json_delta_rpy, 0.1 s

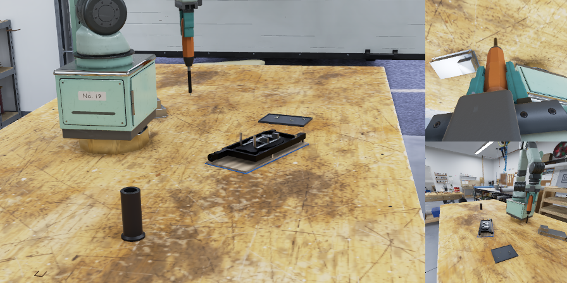R 170 231 288, 0 0 -100, 45 -89 0, 32. Camera 637 -1728 570, -19 94 -30, 98 19 -2

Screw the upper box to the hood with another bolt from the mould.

{"arm": {"position": {"x": -19.4, "y": 13.0, "z": -0.9}, "rotation": {"roll": 0.1, "pitch": 0.2, "yaw": 0.3}, "grip": 0.00}}
